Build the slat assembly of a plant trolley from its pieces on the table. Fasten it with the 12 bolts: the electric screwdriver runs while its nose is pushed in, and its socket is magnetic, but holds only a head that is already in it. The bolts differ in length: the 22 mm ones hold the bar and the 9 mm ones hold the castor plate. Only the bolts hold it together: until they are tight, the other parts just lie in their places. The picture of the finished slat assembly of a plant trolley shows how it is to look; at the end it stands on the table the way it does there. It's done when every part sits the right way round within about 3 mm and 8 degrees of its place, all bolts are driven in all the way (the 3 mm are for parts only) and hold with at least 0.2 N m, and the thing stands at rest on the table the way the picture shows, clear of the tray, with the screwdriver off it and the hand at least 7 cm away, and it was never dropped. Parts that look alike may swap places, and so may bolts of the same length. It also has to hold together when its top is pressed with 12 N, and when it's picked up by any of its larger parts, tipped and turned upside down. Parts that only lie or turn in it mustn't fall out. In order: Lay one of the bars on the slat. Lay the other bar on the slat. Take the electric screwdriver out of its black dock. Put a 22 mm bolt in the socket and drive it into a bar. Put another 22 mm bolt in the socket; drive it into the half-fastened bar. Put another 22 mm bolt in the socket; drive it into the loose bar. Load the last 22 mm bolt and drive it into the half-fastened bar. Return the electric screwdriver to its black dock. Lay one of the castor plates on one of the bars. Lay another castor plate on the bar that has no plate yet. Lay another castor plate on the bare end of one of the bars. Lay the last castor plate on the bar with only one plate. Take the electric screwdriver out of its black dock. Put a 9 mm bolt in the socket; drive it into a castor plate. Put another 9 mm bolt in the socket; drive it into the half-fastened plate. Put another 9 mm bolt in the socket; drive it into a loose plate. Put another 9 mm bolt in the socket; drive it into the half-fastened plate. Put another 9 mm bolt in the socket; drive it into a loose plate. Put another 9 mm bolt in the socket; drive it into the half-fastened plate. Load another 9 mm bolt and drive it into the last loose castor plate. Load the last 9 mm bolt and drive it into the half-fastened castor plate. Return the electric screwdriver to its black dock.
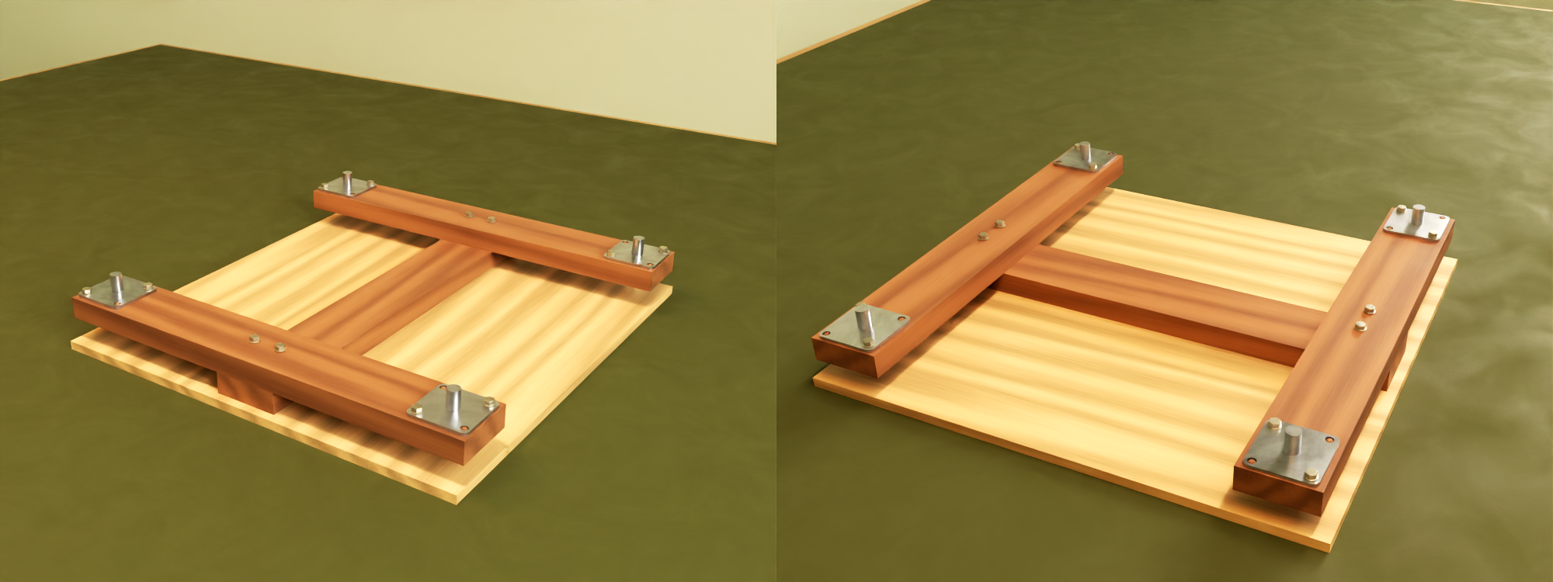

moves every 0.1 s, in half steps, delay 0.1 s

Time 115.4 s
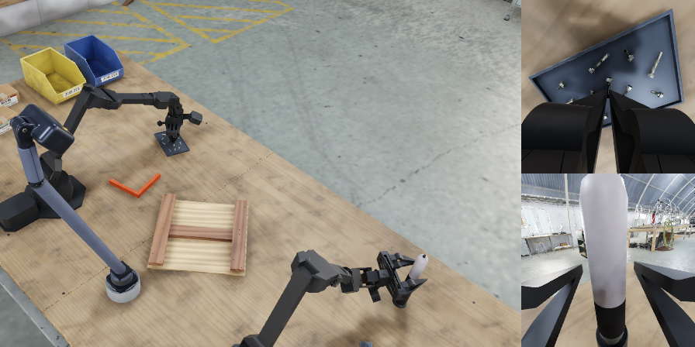C543 R650795466598500517517506402060 L443834636502600499490501600002

R507478502503502494460
R508478500503502494460
R508478500503502494460
R506476500503500494460
R506476500503500494460
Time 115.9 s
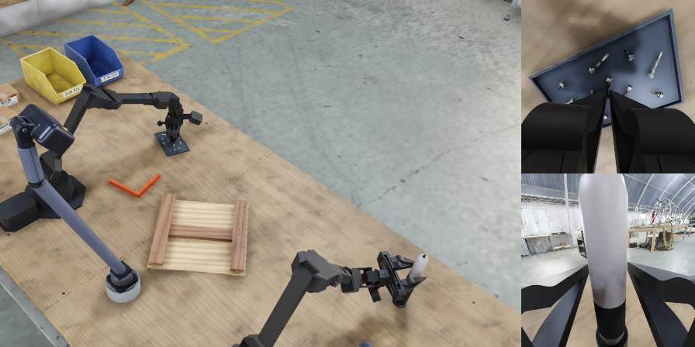C543 R650795466599500517517507402036 L443834636502600499490501600002

hold
hold
hold
hold
hold
R504474501
R501470501504500493500
hold
R500468503
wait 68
R500462503 L503490503501500499500
R500448500507500490500 L508468511506498494500
R500436500507500487500 L508446517507498493500
R500428500 L508430517
R501418501 L511414509506496492500
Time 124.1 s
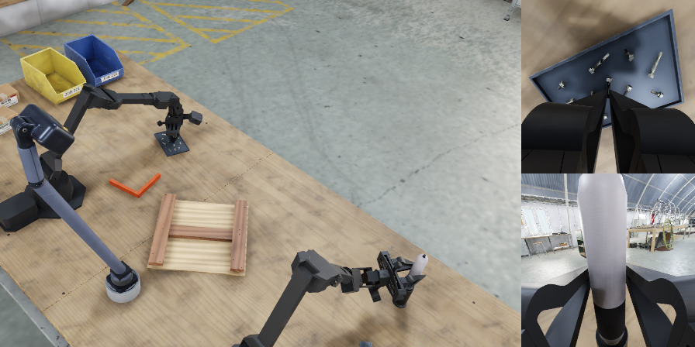C543 R650795466599500517517507402032 L443834636501600499490501600002

R503408500 L520402492502494487500
R503400500 L528404465496492484500
R503386500 L538412433485490481500
R503368497509502486500 L546424400475488480500
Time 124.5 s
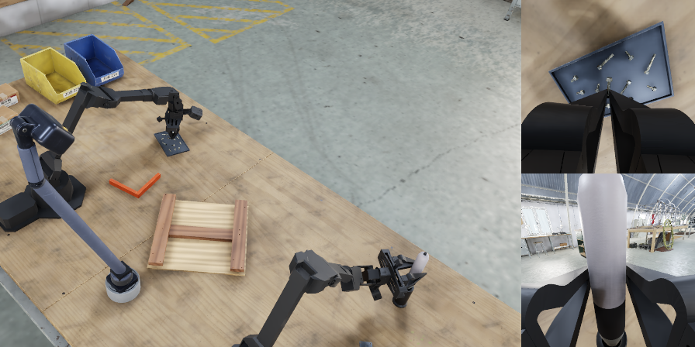C543 R650791466599501517517506402032 L444826634504600496487504599002

R501352496 L551438371464486480500
R497340500 L552444355458484479500
R494336508510498487500 L550444350454480481500
R485338522512494486500 L547438347452480482500
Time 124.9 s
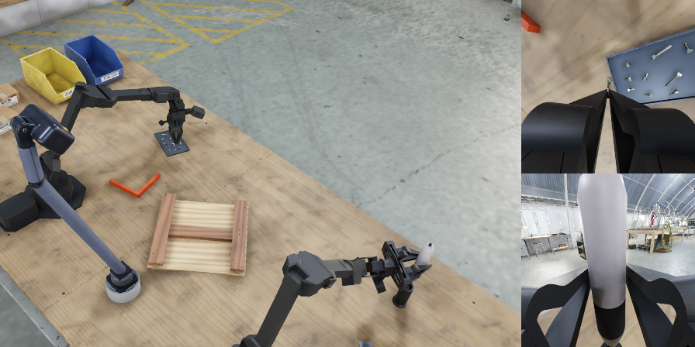C543 R651778465599500516516505401032 L451821614513596476479526594002

R475344543512492483500 L544432347451478484500
R462358567510490482500 L541426347449480485500
R452380591507488482500 L541422347445480486500
R441394609507484482500 L538418349442480489500
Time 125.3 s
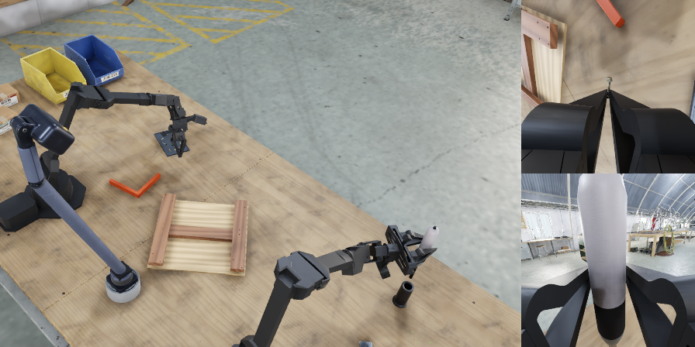C543 R648765472598497519520506402032 L457815590522585452470553579002

R428398619509484480500 L531412353442478492500
R421404620510484482500 L523402356439478495500
R416410617509484483500 L517394356438480496500
R409412610510484485500 L513388357432480499500
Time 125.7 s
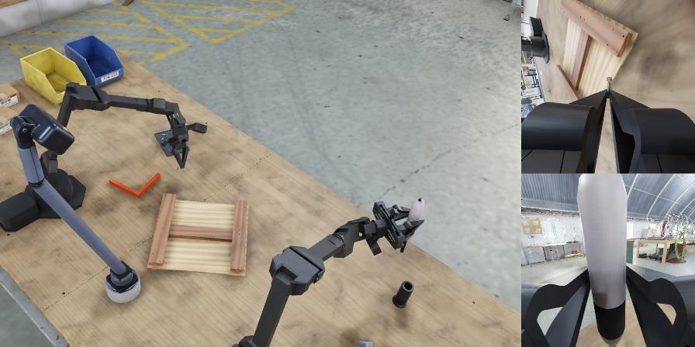C543 R638755490596492528529505404032 L461805568530565430462575553002

R406414599510486485500 L507388360426478504500
R401414590512486486500 L500388364418476513500
R394416589513486488500 L497392367408472519500
R388418586512486489500 L497396375398468529500
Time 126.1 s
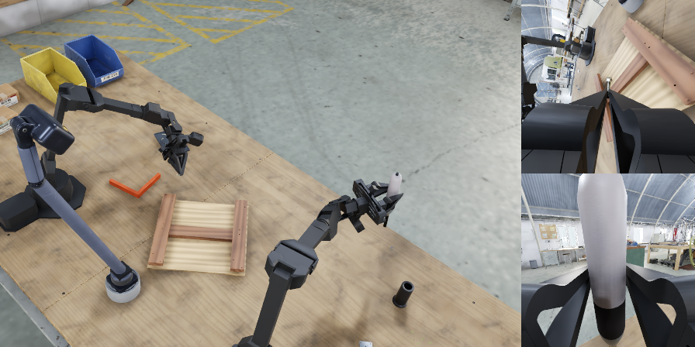C543 R623748507592487536537505407032 L462792546538534414451586513002

R382418583512486489500 L496404390390466539500
R378418575511486492500 L495414414385462547500
R373420567511486492500 L494428442384460553500
R369422563511486495500 L494446467390460553500
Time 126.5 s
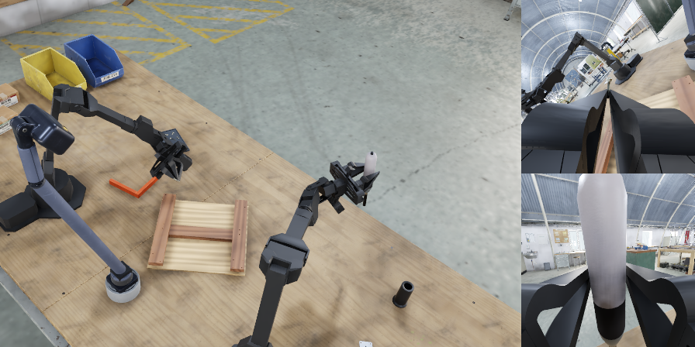C543 R605742521589484543545506411032 L462781529552493415435561455002

R366426560511486495500 L497462489403462549500
R363430554511484497500 L504474499420466541500
R358432548511484497500 L516478496441474531500
R356432541510484499500 L524470491461482518500
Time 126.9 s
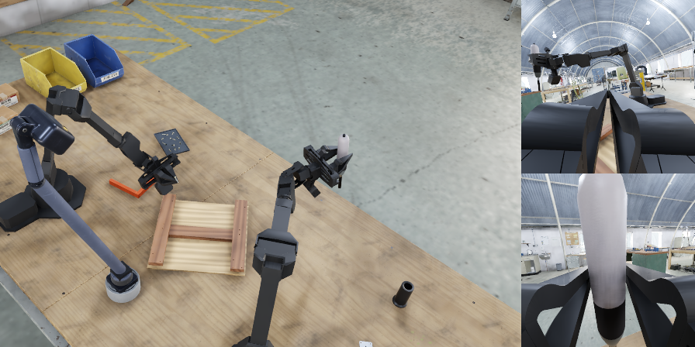C543 R587737530585483550551507414032 L462778526571473435436512424002

R354434535510484499500 L527454482
R354434527510484502500 L524444482489494497500
R355434520510484502500 L520438486
R357434513508484503500 L513442490
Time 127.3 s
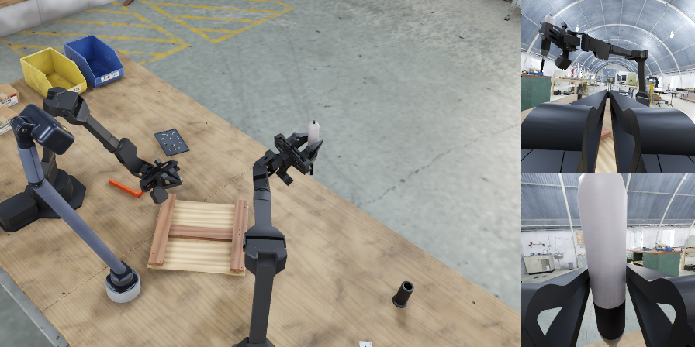C543 R561733539580483558560508420032 L467777523579472446442492419002

R356436506508484503500 L506448492499500490500
R354438499507482504500
R353440492506482506500 L500458494
R353440486504482504500 L500464497
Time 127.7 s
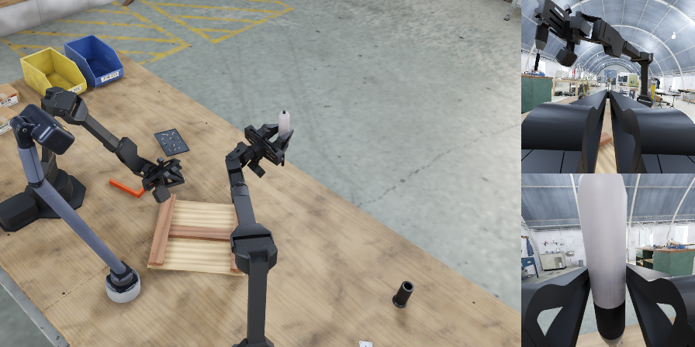C543 R538729542574486565567509426032 L468774523579472446442493419002

R355440479503482506500 L500470497499500493500
R356442475503480506500 L501474499
R358444468503480509500
R358448462501480507500
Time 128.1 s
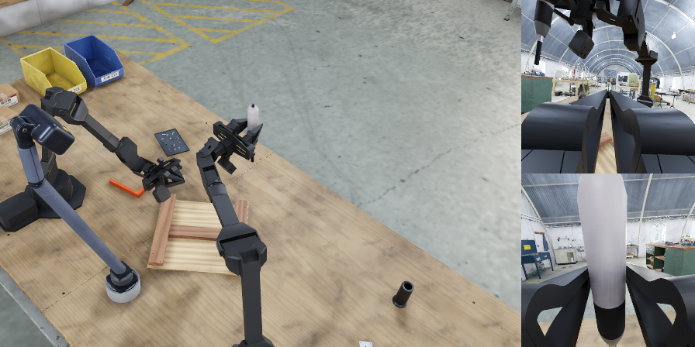C543 R514725540567490573574508433032 L468774523580472446442493419002

R357452455501478507500
R355456448500478508500
R360458441500478508500
R371462438498478507500
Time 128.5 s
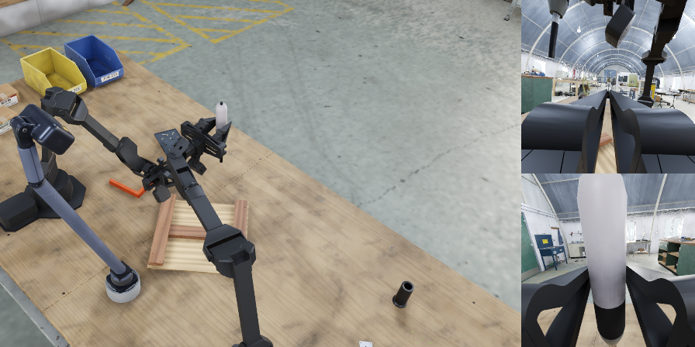C543 R491724535559496581581508442032 L468774523580472446442493419002

R389462443498480507500
R419460448501484507500
R454454455505490509500
R484452463
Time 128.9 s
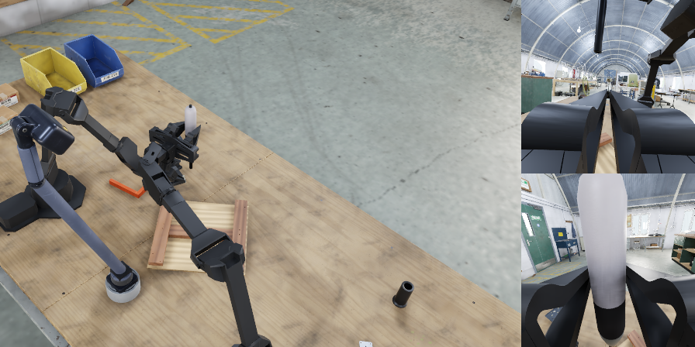C543 R473724528550500587586507450032 L468774523580472446442493419002

R505450473
hold
hold
R517450483
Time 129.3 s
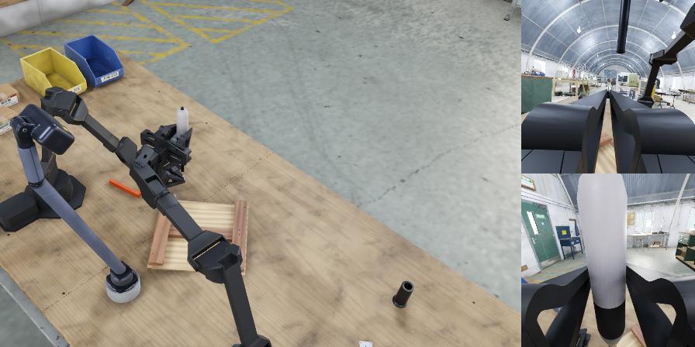C543 R469724526548502588587507452032 L468774523580472446442493419002

R516454488510500504500
R516458490
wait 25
L499476499
hold
L499470496
L497460494499502493500
R516456490 L495450489500504492500
L492436483
L490432481500504489500
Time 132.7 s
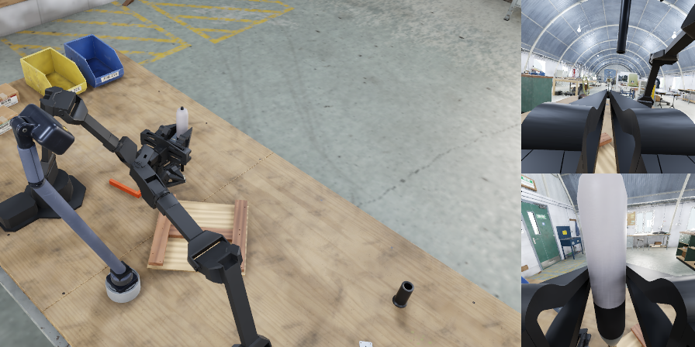C543 R469724526548502588587507452032 L468773522580472446442492419002

L492432483
R516458490508500503500 L492438489499504490500
R516460490 L494442494
R516462490 L496446496497502489500
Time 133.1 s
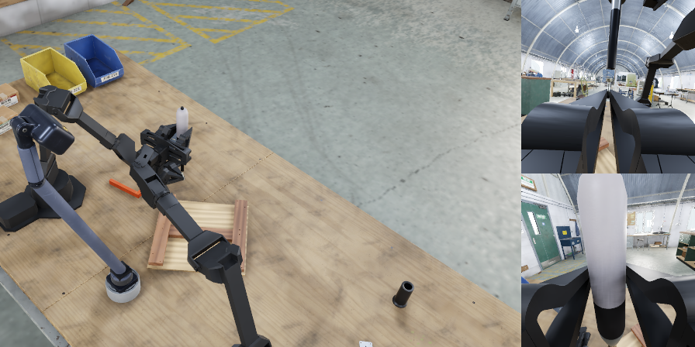C543 R469724526548502588587508452032 L467769520579472445441493420002

R517464492 L494450497
R517466492506502503500 L494454497
hold
L496460496
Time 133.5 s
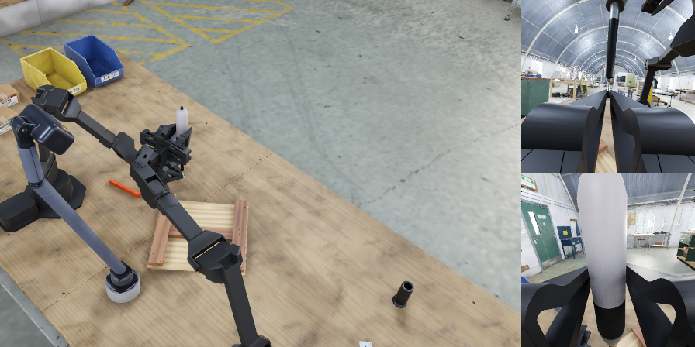C543 R469724526547502588588508453032 L467767520578471445441493420002

L499468496497502491500
L501472496
hold
L503472494497500491500
L504472496
L506472494500500492500
L506472494
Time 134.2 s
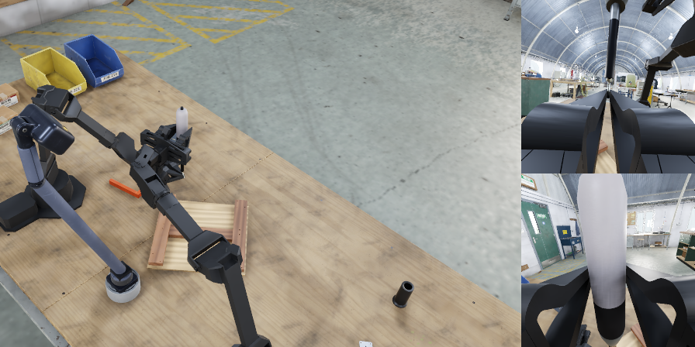C543 R469724526548502588588507452032 L468767520578471445441493420002

L504472493
L503472492
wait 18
L499466496500502494500
R514466492 L499456501503500497500
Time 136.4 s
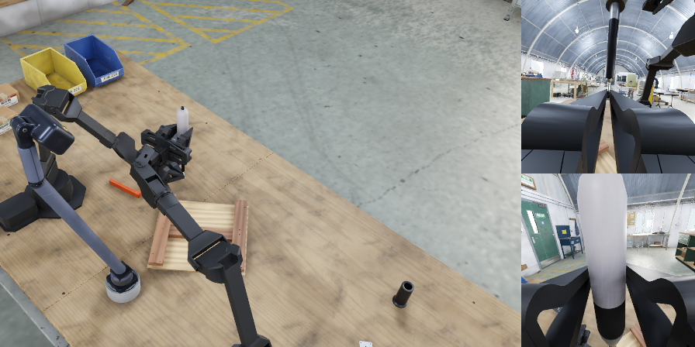C543 R470724526548502588587507452032 L468767520579472445441493419002

R514466492506500503500 L496454504508500503500
R514468492 L494450506515500507500
L493450507520500512500
R514470492 L493448507522500515500
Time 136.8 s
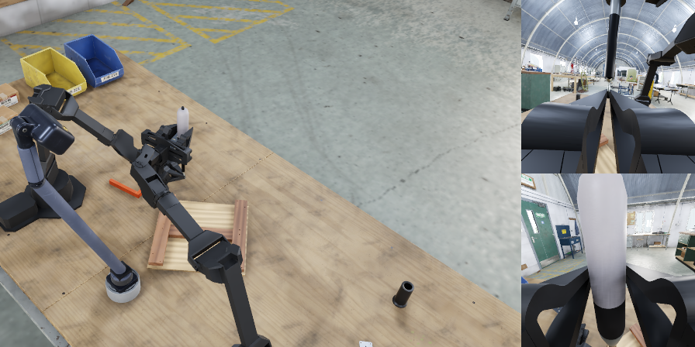C543 R470724526548502588587506452032 L468767520580482443441493419002

R519468490 L493448507524500513500
R523464489507500504500 L493450507522500512500
R523462489508496506500 L496452507518504507500
R521460488508492506500 L500456506514510503500
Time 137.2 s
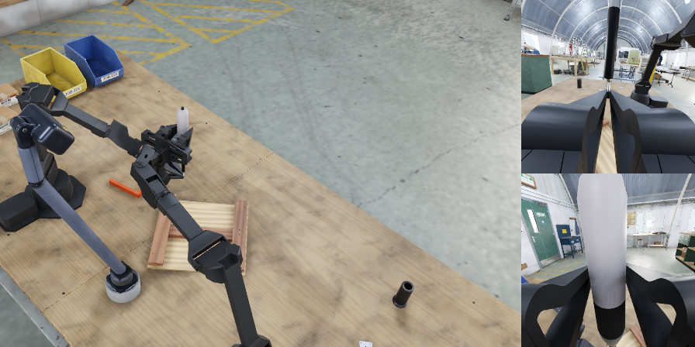C543 R469725526547502588588506452032 L467768520581502441441493419002

R520460489508486506500 L501458504510516496500
R517460489508480506500 L501458504506520492500
R514462489507478504500 L501460504502522490500
R516466490507478504500 L504462504500524492500
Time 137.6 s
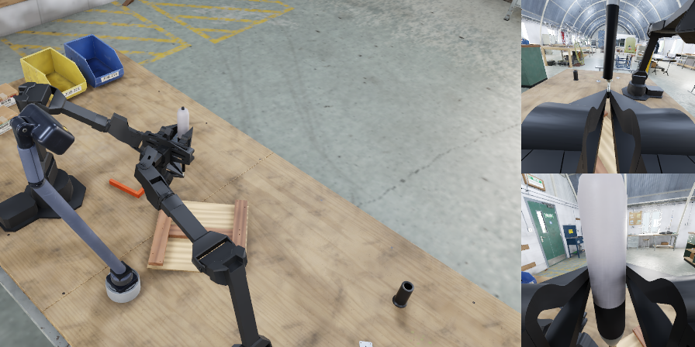C543 R469724526540502592592507460032 L467767521575508435435495424002

R513468490507478504500 L504464504499524490500
R513468490507476504500 L504464504499524490500
R513468490506476503500 L504464504499524490500
R513466490506476503500 L503464503499524490500
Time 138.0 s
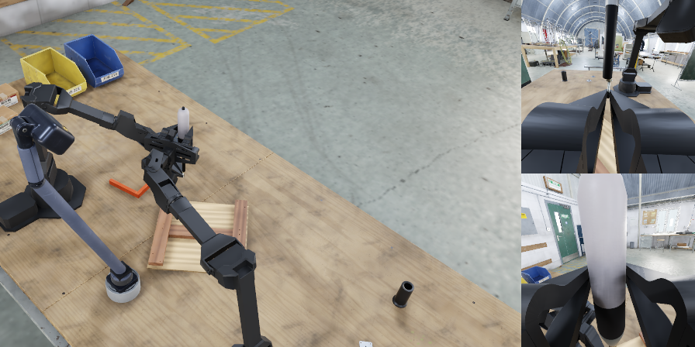C543 R469724527529501596595507471032 L467767521567509426426496432002

R511466492506476503500 L503464503499524490500
R510468490507476504500 L501466504497524491500
R510468490507476504500 L503466503497524491500
R509468489506476506500 L503466503497524491500
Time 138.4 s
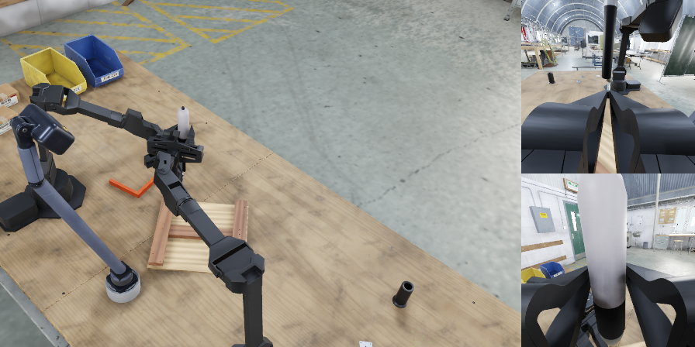C543 R468724527514501599599507486032 L467767521555508417417496444001

R507468490506476503500 L503466503499524490500
R509466489506478503500 L501466504499524490500
R509466489506480500500 L501466504497520491500
R509466489506486500500 L501468504499516493500
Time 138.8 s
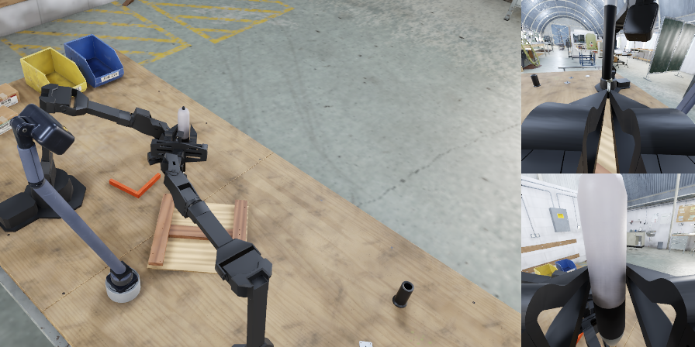C543 R467724527500501600600507500032 L467767521543508410410497456002

L503468506
R513468488506496503500
hold
L504468504497500491500
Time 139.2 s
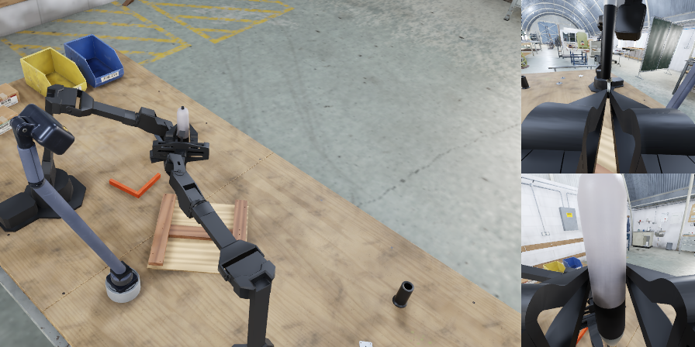C543 R467724527495501600600507505032 L466767521538509408408497461002

hold
hold
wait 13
R514466489507498502500 L504466504497502491500
R516466490507496502500 L503468503499506493500
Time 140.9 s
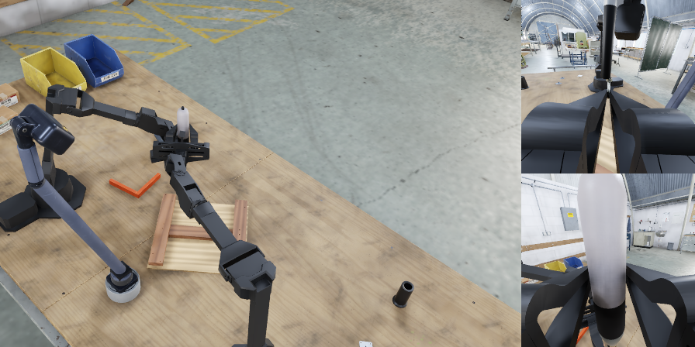C543 R467724527495501600600507505032 L466767521538509408408497462002

R516466490507488502500 L503468503499512493500
R513466490506484500500 L503468503499516493500
R512466489507480502500 L501468501497520491500
R512466489507478502500 L501470501497522491500
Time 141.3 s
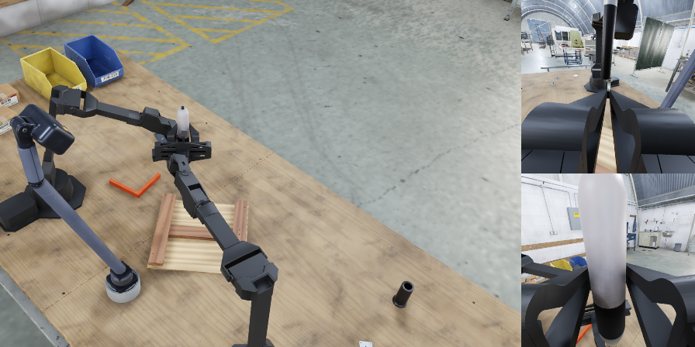C543 R466724527486501599599506514032 L467767521530509405405497469002

R513466488507480502500 L500472503497520491500
R513466488507486502500 L500472503497516491500
R513464488506492503500
hold
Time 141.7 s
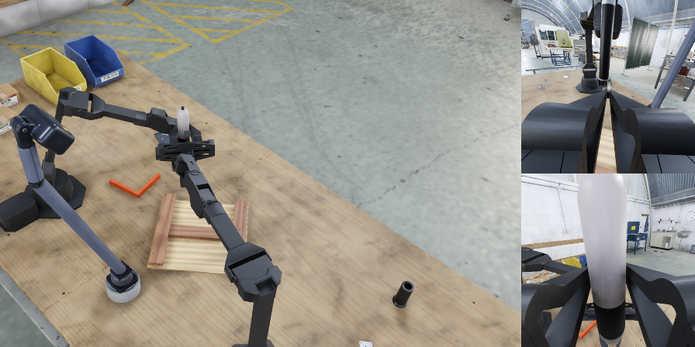C543 R466724527477501597597506523032 L466767521521509403402497478002

hold
R514462486508500503500
hold
hold
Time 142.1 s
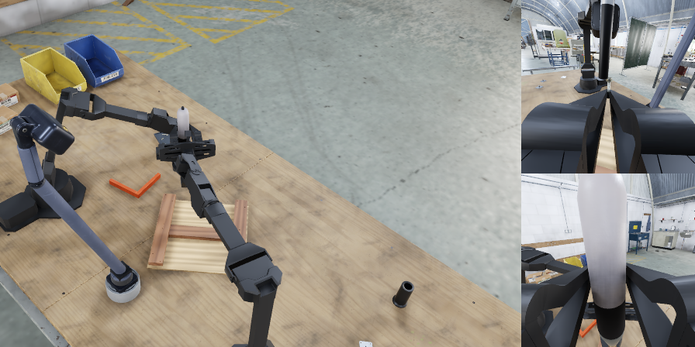C543 R466724527476501597597506524032 L466767521520509402402497479002

hold
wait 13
R510468493506502503500 L497466500497498491500
R503474500506506503500 L493462498499494490500
R503476503504512501500 L492460494497488489500
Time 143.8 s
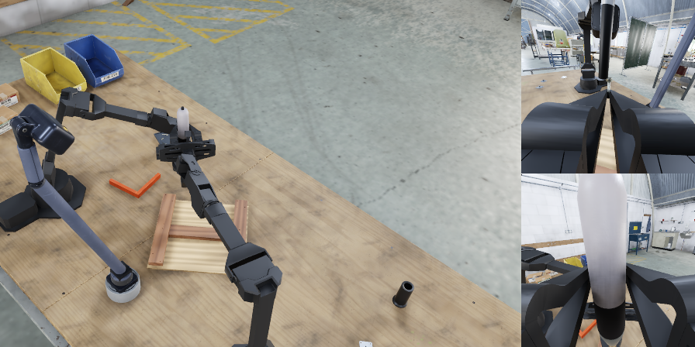C543 R466724527477501597597505523032 L466767521521509403402497479002

R501474501504518501500 L490458493497484489500
R500462494507520504500 L492464494497480491500
R503456489510522504500 L494470494499476493500
R506456489510524504500 L494472494499474493500
